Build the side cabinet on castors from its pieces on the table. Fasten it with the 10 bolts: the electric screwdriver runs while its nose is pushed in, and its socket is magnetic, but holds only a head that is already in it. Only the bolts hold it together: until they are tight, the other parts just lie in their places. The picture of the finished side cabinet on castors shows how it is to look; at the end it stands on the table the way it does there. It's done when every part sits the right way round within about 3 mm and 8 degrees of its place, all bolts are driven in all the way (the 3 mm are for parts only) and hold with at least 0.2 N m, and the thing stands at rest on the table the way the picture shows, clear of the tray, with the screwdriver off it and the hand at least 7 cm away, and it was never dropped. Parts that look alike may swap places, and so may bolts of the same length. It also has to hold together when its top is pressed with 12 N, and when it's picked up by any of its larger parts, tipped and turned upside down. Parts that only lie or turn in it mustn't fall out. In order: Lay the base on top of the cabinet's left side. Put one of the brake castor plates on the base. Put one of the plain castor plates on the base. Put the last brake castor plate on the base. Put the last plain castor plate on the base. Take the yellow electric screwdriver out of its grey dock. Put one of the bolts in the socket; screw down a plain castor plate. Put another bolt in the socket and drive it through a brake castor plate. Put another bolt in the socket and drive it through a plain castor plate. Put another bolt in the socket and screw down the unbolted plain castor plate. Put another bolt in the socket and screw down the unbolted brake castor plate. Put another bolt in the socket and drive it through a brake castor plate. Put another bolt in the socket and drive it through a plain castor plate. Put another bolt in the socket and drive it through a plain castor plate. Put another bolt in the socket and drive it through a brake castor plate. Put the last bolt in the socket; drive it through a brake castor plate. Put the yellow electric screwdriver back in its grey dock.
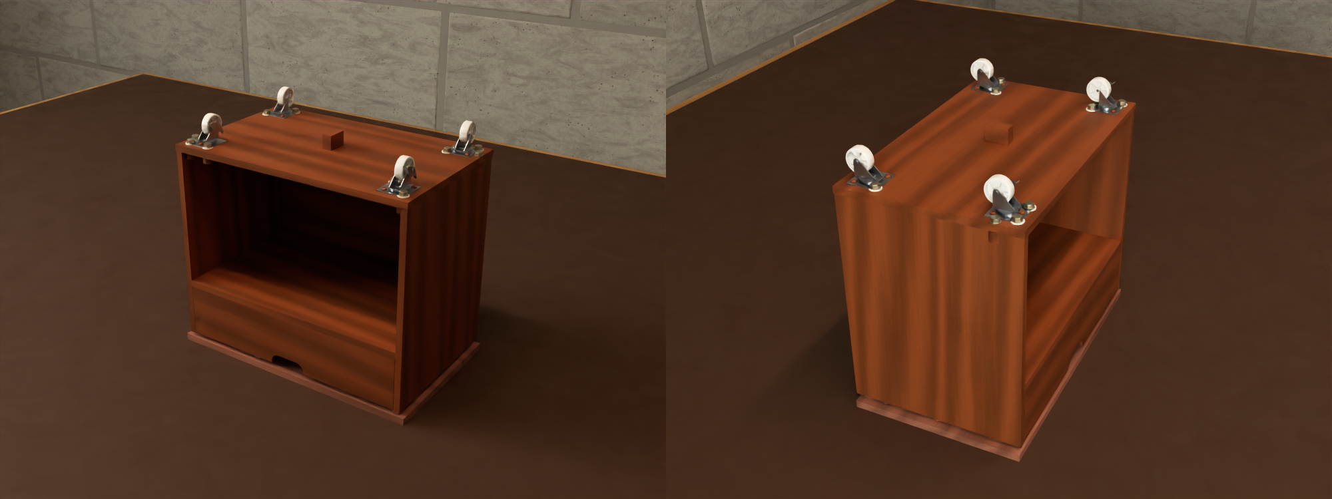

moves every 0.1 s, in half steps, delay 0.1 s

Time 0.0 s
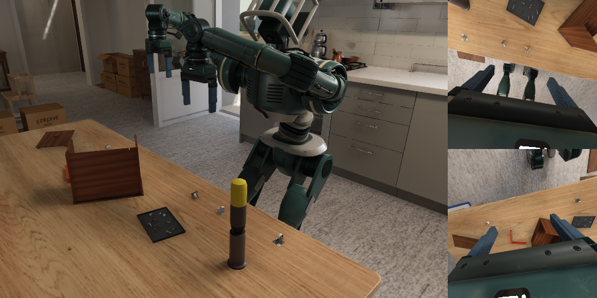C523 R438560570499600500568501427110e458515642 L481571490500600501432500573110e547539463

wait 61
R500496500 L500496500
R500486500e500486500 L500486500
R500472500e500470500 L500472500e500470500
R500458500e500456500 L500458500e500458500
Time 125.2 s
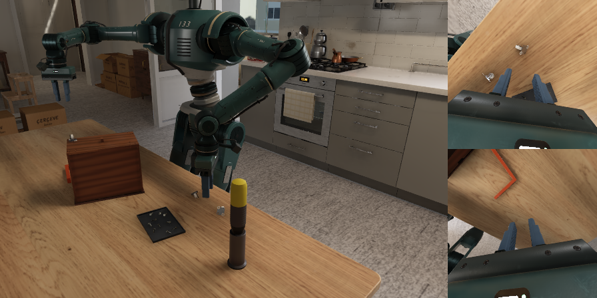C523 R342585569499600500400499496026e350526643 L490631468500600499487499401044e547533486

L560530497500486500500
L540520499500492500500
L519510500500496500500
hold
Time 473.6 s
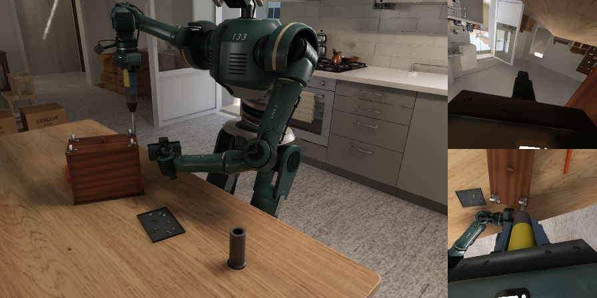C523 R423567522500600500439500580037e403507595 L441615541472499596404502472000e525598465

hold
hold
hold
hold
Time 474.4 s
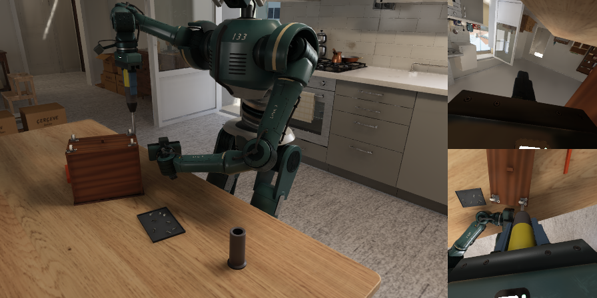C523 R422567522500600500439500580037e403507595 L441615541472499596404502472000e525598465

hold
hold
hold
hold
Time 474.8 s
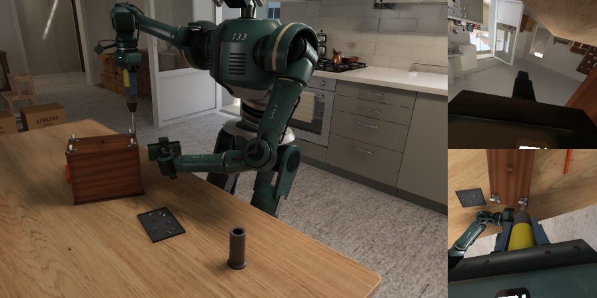C523 R422567522500600500439500580037e403507595 L441615541472499596404502472000e525598465

hold
hold
hold
hold
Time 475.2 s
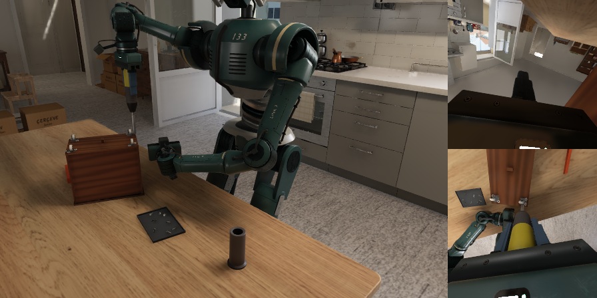C523 R422567522500600500439500580037e403507595 L441615541472499596404502472000e525598465

hold
hold
hold
hold
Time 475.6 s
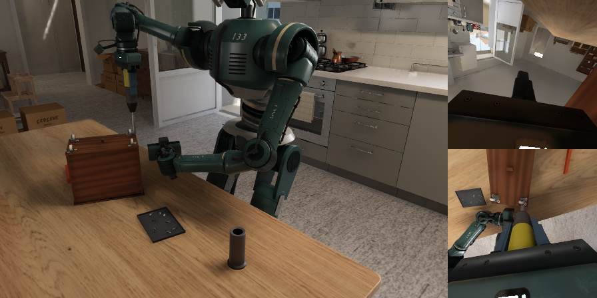C523 R422567522500600500439500580037e403507595 L441615541472499596404502472000e525598465

hold
hold
R498504499
R498506499
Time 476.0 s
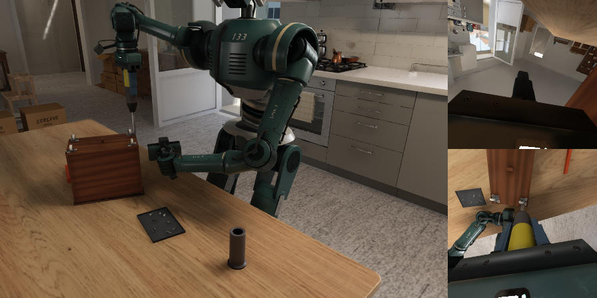C523 R422567522500600500439500580037e403507595 L441615541472499596404502472000e525598465

hold
R500504500499502502500
hold
R498504499
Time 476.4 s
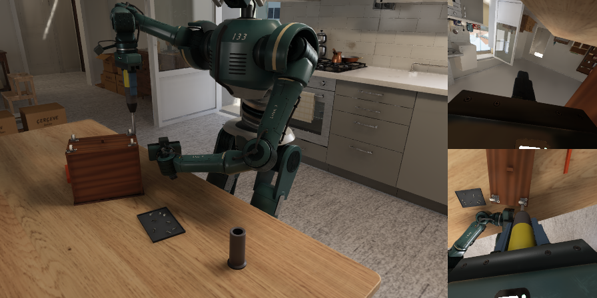C523 R423567522500600500440500580037e403507594 L441615541472499596404502472000e525598465

R498506499
R498506499502502501500
hold
hold
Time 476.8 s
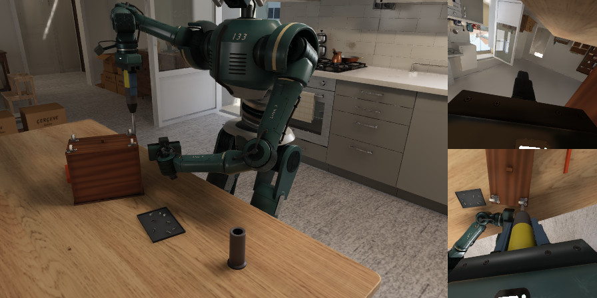C523 R423567522500600500440500580037e403507594 L441615541472499596404502472000e525598465

hold
hold
R499506502
R499506502500502500500
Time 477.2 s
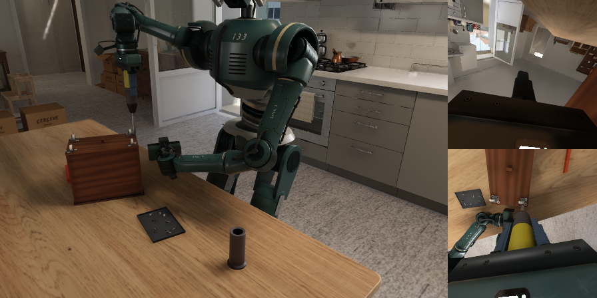C523 R423567522500600500441500580037e403507594 L441615541472499596404502472000e525598465

hold
hold
hold
R498506499
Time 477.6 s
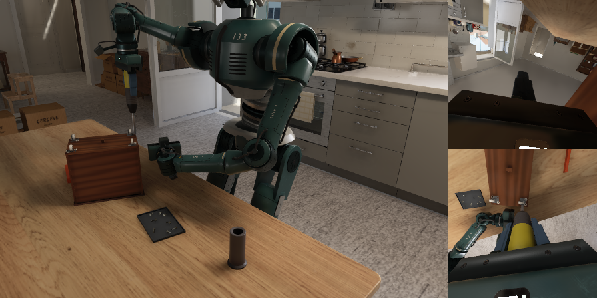C523 R423568522500600500441500581037e403507594 L441615541472499596404502472000e525598465

hold
hold
R499504502499502502500
R499506502
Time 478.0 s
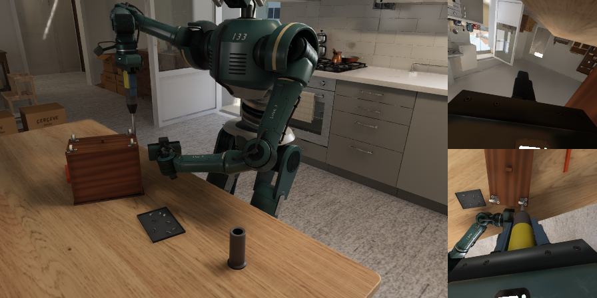C523 R422568522500600500441500581037e403507594 L441615541472499596404502472000e525598465

hold
R498506499502502501500
R500498500503500499500
hold
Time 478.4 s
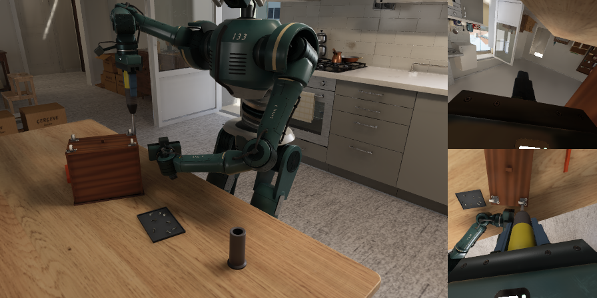C523 R423568522500600500442500581037e403508594 L441615541472499596404502472000e525598465

hold
hold
hold
hold
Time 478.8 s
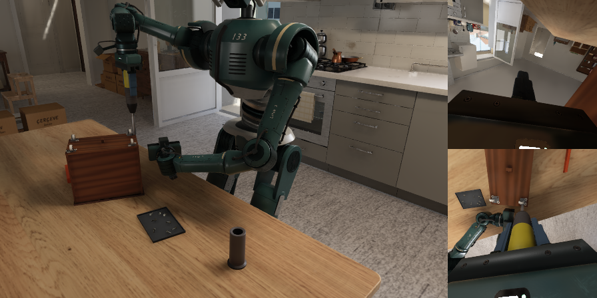C523 R422568522500600500441500581037e403507594 L441615541472499596404502472000e525598465

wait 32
R500500500
R500498500
R500496500
R500496500500494500500
R498494499500492500500
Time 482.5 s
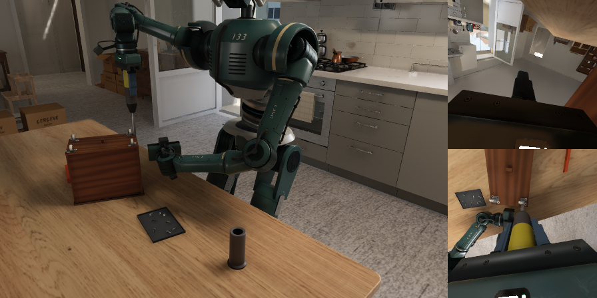C523 R422567522500600500441500581037e403507594 L441615541472499596404502472000e525598465

R498492499
R501488498
R503484499
R500486500
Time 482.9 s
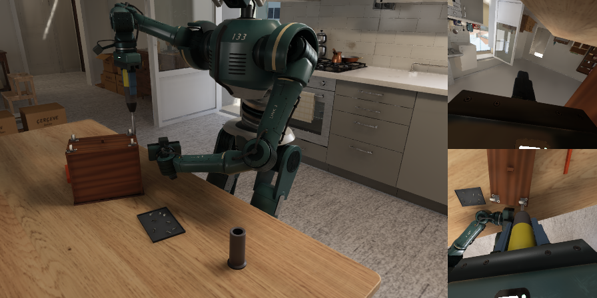C523 R422566521501600500438500579037e403507594 L441615541472499596404502472000e525598465

hold
R500496500
hold
R500498500497500501500
R500498500
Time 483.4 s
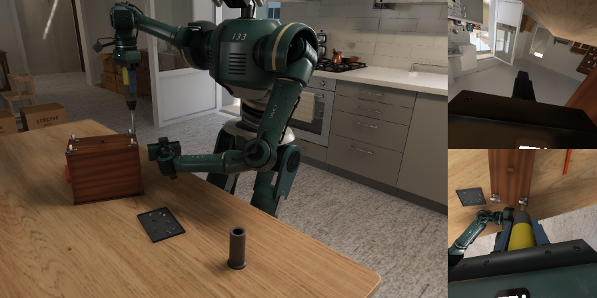C523 R422565522500600500438500579037e403507594 L441615541472499596404502472000e525598465

hold
hold
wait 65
R500494500 L501502496497500501514
R499480502 L507508485490500505509
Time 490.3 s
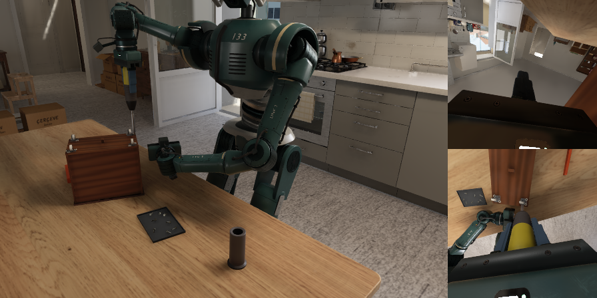C523 R422565521500600499438500579037e403507595 L441615541472499596404502472000e525598465

R501464496 L516516472480500510500
R500450475500502500500 L527526450465504518500
R499446447500504500500 L535532434451506526500
R499460415500506500500 L538538424444510528500
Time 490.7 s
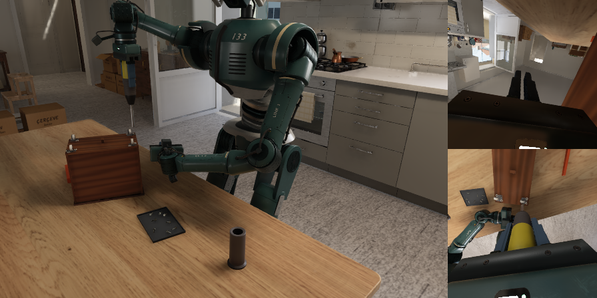C523 R422559520500600499439500579037e404504593 L444619535473512595404490474008e528595458

R499478396500506500500e513472399 L541540421442514527500
R499490390500506500500 L539540420442518527500
R496496393499506502500 L534540418443522525500
R496510398497506501500 L518536413444526522500
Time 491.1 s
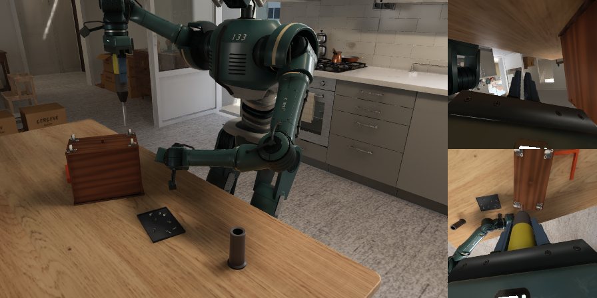C523 R422553499500600500442500582037e406499572 L452628518475546585408462494008e534585443

R496522410497506501500 L501532408445530520500
R497532440 L487528405444532517500
R497532470 L481528405444534515500
R497520491500502500500 L477526406446538511500
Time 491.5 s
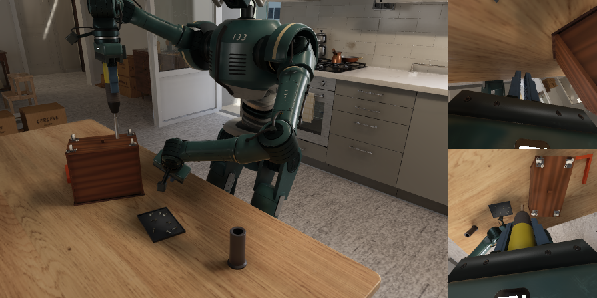C523 R421557480500600500446500584037e410501555 L454635497482575564418453532008e531575436

R498504499 L477526404447540508500
L477524404448542504500
L478520406451542501500
L479516411453542497500
